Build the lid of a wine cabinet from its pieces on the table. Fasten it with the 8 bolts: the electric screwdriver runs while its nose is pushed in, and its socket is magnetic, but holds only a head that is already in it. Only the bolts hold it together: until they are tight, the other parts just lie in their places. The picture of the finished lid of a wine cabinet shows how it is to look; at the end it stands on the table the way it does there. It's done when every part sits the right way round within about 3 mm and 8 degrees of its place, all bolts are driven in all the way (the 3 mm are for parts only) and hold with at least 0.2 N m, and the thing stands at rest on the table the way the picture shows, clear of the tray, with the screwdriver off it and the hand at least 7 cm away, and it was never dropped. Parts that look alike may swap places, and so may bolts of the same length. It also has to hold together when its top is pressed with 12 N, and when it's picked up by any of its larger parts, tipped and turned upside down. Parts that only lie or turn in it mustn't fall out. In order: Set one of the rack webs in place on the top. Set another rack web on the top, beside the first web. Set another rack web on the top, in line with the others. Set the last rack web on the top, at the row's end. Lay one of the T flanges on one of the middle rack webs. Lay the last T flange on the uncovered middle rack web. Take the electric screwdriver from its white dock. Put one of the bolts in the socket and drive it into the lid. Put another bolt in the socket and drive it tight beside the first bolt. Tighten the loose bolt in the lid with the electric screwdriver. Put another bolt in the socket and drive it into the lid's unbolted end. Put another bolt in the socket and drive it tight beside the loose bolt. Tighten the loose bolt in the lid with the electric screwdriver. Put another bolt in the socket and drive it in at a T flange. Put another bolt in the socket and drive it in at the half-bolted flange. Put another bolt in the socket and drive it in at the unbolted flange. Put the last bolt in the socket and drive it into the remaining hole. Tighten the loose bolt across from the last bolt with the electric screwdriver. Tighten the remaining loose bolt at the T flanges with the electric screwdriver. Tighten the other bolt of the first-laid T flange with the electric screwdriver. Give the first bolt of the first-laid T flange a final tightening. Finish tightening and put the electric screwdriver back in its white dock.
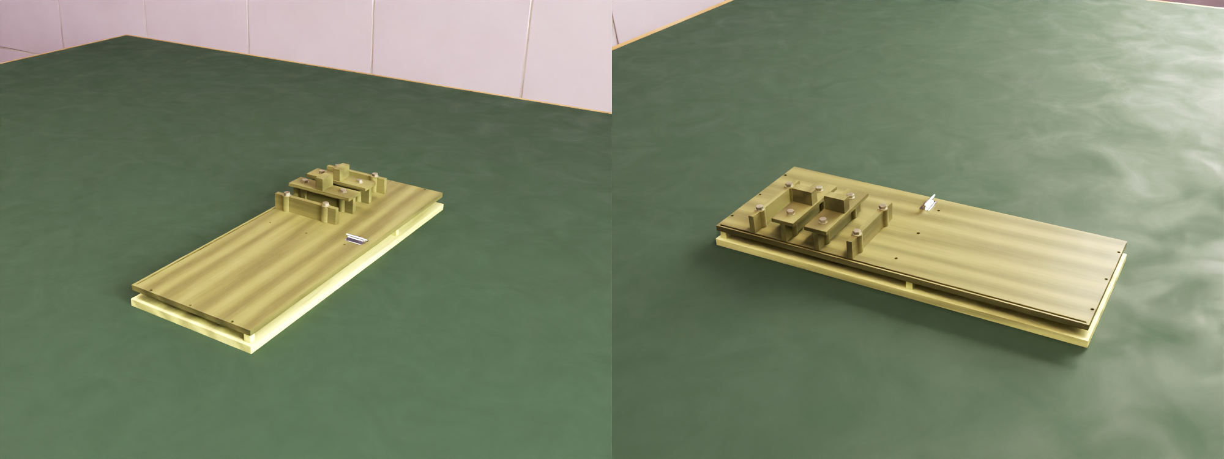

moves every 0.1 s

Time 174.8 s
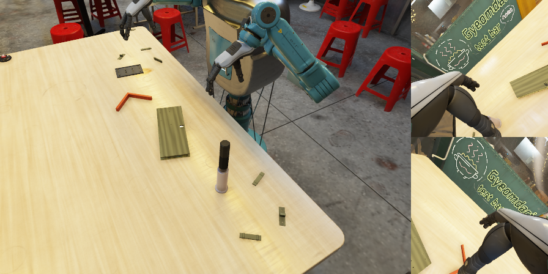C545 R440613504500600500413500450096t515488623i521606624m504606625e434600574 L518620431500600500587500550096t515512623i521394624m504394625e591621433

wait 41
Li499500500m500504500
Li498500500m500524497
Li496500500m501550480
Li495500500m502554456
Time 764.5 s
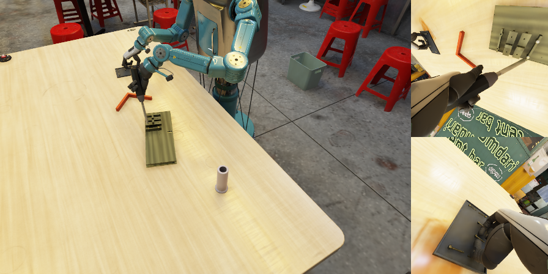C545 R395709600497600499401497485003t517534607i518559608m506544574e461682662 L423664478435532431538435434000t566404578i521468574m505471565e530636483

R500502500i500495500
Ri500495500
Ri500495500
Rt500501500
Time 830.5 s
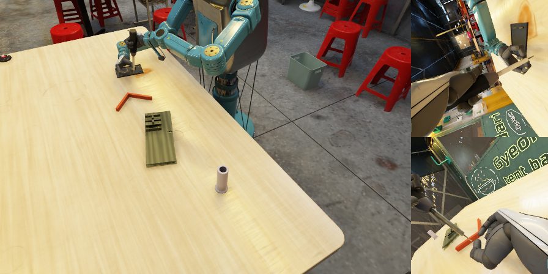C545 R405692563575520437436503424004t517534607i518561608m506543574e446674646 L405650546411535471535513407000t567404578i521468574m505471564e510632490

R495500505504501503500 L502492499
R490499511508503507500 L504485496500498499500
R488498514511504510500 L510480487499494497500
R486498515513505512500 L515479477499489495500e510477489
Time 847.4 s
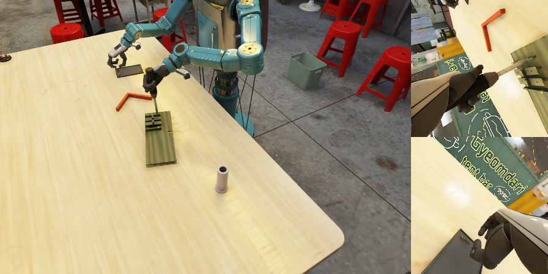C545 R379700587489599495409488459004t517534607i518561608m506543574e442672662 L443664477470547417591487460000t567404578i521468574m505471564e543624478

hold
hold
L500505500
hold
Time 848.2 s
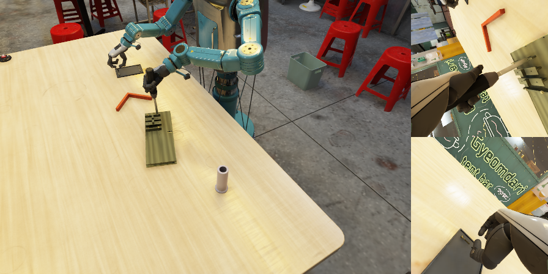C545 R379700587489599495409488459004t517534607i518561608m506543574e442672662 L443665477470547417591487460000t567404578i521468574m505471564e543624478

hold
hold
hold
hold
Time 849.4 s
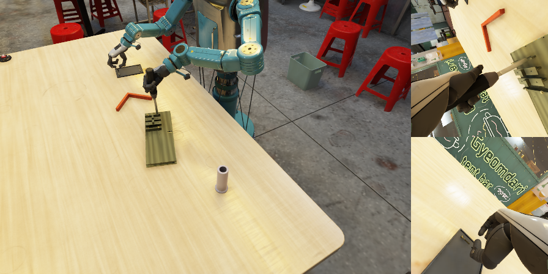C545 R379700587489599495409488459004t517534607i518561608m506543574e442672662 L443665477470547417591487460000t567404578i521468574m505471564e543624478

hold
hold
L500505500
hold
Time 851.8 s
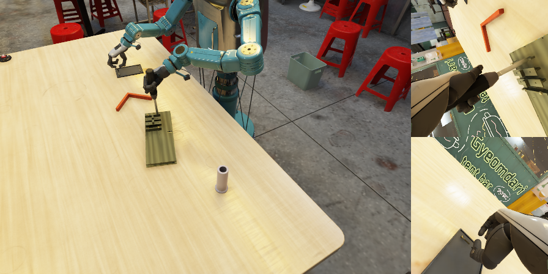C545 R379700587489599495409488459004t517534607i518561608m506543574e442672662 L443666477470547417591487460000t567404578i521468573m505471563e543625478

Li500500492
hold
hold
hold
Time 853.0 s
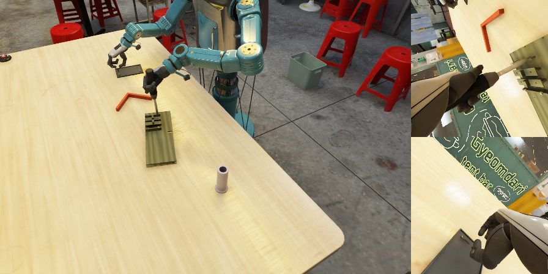C545 R379700587489599495409488459004t517534607i518561608m506543574e442672662 L442666477470547417591487460000t567404578i521468573m505471563e543625478

hold
hold
hold
hold
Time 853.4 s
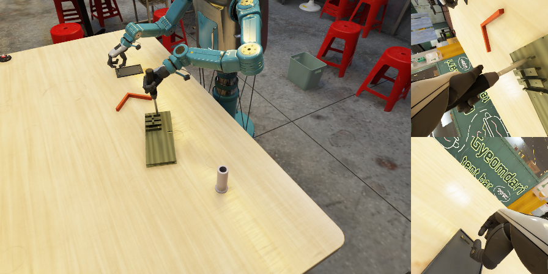C545 R379700587489599495409488459004t517534607i518561608m506543574e442672662 L442666477470547417591487460000t567404578i521468573m505471563e543625478

hold
hold
L500502500
L500499500
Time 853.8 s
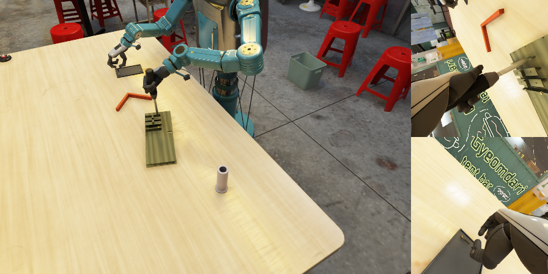C545 R379700587489599495409488459004t517534607i518561608m506543574e442672662 L442666477470547417591487460000t567404578i521468573m505471563e543625478

L500497500
L500497501
L499497508494500499500
L496496518488501498500e481503502
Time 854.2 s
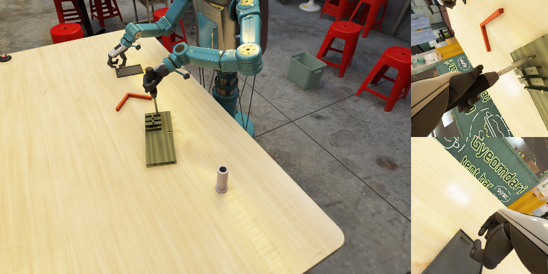C545 R379700587489599495409488459004t517534607i518561608m506543574e442672662 L442664478470543415591484461000t567404578i521468573m505471563e542625478

L495497524483501497500
L495498525482500497500
L496499525483500497500
L495501524483500497500
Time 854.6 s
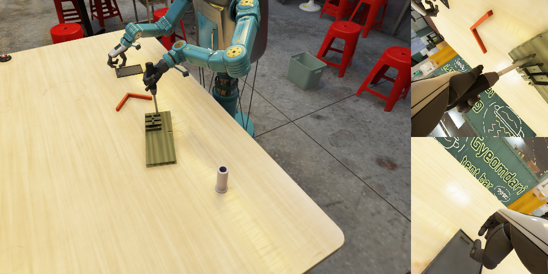C545 R379700587489599495409488459004t517534607i518561608m506543574e442672662 L440663488471522407589471465000t567404578i521468573m505471563e531628480

L495501523484500497500
L496502522485499497500
L497501518488499498500
L498499514491500499500
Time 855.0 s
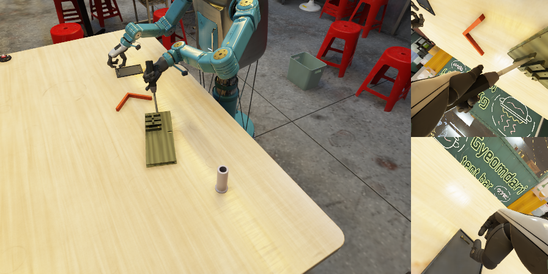C545 R379700587489599495409488459004t517534607i518561608m506543574e442672662 L439663496472503404588462473000t567404578i521468573m505471563e520633485

L499496509495500499500
L499494506
L499491504e495494501
L499490504
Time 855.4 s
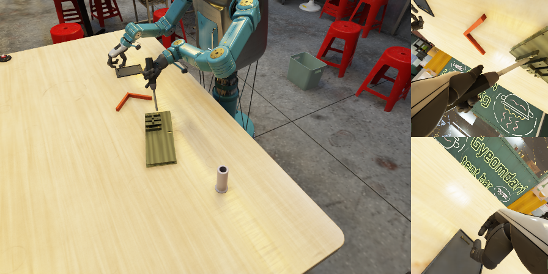C545 R379700587489599495409488459004t517534607i518561608m506543574e442672662 L438660499472500404588460474000t567404578i521468573m505471563e517632486

L500492503
hold
hold
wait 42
L500499500
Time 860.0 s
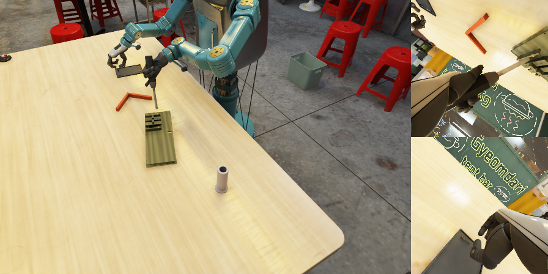C545 R379700587489599495409488459004t517534607i518561608m506543574e442672662 L438659499472501404588460474000t567404578i521468573m505471563e517632486

L499494498503500501500
L498488495507500502500
L497487487512500502500
L495489478515500503500
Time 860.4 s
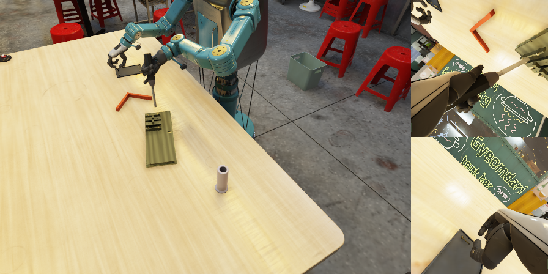C545 R379700587489599495409488459004t517534607i518561608m506543574e442672662 L437656497472508404589465471000t567404578i521468573m505471563e519629484

L493493471517500504500
L492496469518501504500
L493500468518501504500
L494503468518501504500e523491493
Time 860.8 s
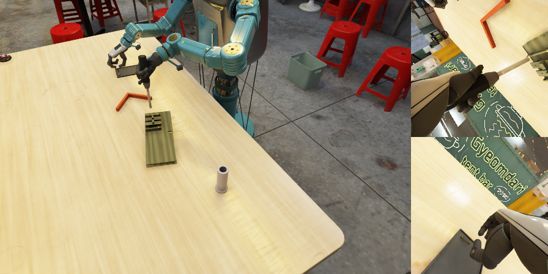C545 R379700587489599495409488459004t517534607i518561608m506543574e442672662 L434655484470529409590478463000t567404578i521468573m505471563e529626480

L496507472517500503500
L497509477514500503500
L499512487509501502500
L499512495
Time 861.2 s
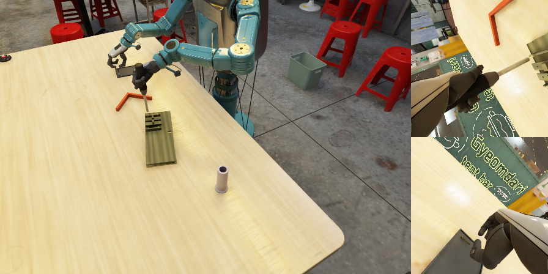C545 R379700587489599495409488459004t517534607i518561608m506543574e442672662 L433659475469545416591489460000t567404578i521468573m505471563e536625478

L500508500
L500503501
hold
L500499501501500499500
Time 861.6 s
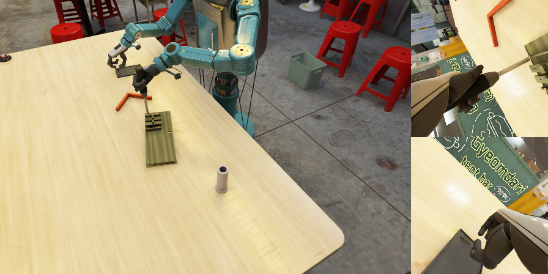C545 R379700587489599495409488459004t517534607i518561608m506543574e442672662 L433662475468545417591490460000t567404578i521468573m505471563e536626479

L500499501
L500499500
hold
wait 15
L500500501
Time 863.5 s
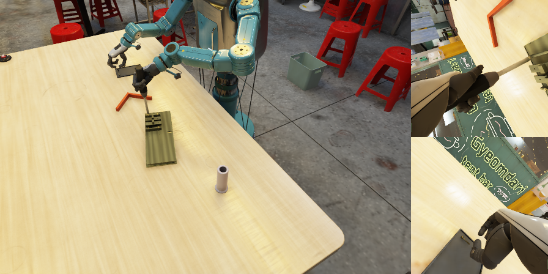C545 R379700587489599495409488459004t517534607i518561608m506543574e442672662 L433662475468546417591489460000t567404578i521468573m505471563e536626479

L499502501
hold
L499502501
L499502501
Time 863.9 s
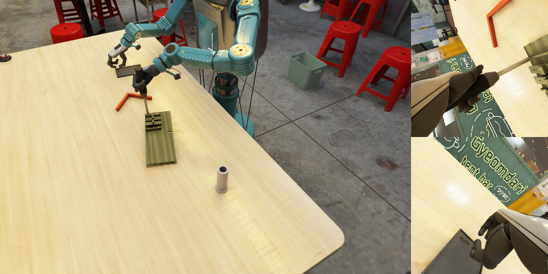C545 R379700587489599495409488459004t517534607i518561608m506543574e442672662 L432663475468546417591489460000t567404578i521468573m505471563e535626479

L500503500
L500503500
L500503499
L500504499
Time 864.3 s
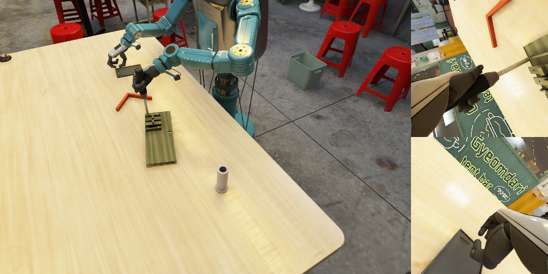C545 R379700587489599495409488459004t517534607i518561608m506543574e442672662 L432664475468546417591489460000t567404578i521468573m505471563e535627479

L500505499
hold
L500504500
L500504500
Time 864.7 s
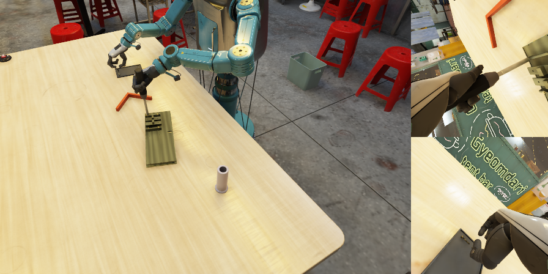C545 R379700587489599495409488459004t517534607i518561608m506543574e442672662 L432664475468546417591489459000t567404578i521468573m505471563e535627479

L500505500
hold
hold
L501504500
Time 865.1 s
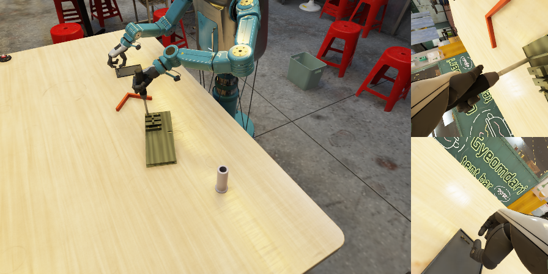C545 R379700587489599495409488459004t517534607i518561608m506543574e442672662 L432665475468546417591489459000t567404578i521468573m505471563e535627479

hold
hold
hold
hold
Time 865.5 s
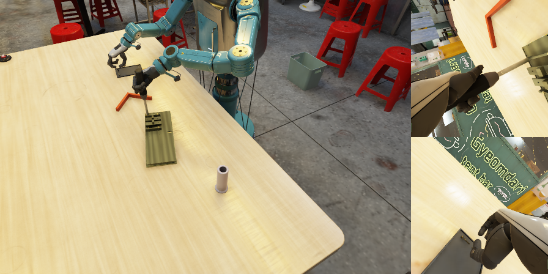C545 R379700587489599495409488459004t517534607i518561608m506543574e442672662 L432665475468546417591489459000t567404578i521468573m505471563e535627479

hold
hold
L500505499
L499506499
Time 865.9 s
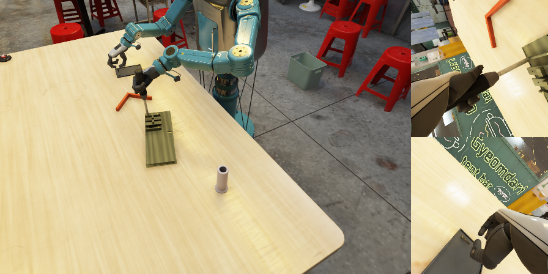C545 R379700587489599495409488459004t517534607i518561608m506543574e442672662 L432665475468546417591490459000t567404578i521468573m505471563e535627479

hold
hold
hold
hold
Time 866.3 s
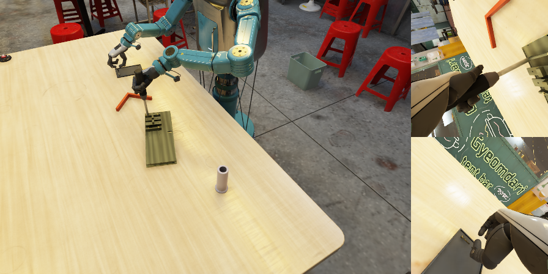C545 R379700587489599495409488459004t517534607i518561608m506543574e442672662 L432665475468547417591489459000t567404578i521469573m505471563e535627479

hold
hold
L501504500
hold
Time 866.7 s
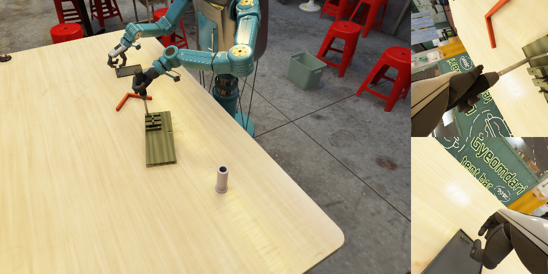C545 R379700587489599495409488459004t517534607i518561608m506543574e442672662 L432665475468547417591489459000t567404578i521469573m505471563e535627479

hold
L500505500
hold
hold
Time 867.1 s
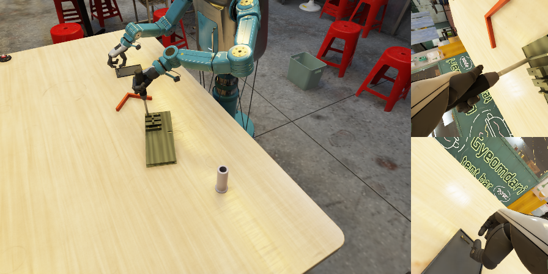C545 R379700587489599495409488459004t517534607i518561608m506543574e442672662 L432666475469546417591489460000t567404578i521469572m505471562e535627479

hold
hold
L501505499
hold
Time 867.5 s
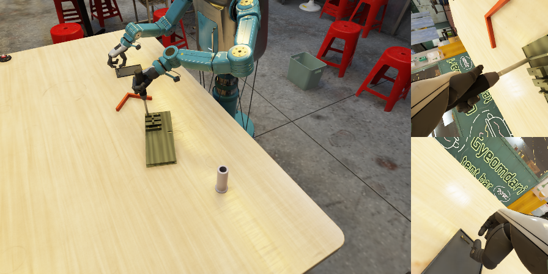C545 R379700587489599495409488459004t517534607i518561608m506543574e442672662 L432666475468546417591489459000t567404578i521469573m505471563e535628479

hold
hold
hold
hold
